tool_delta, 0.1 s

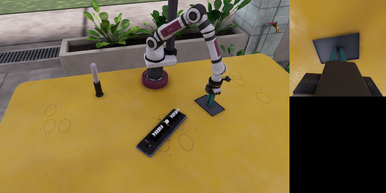R 349 845 847, 0 100 1, -28 -1 96, 8. Camera 860, -2 68 73, 100 2 0

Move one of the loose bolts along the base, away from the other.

R500500500500500500497
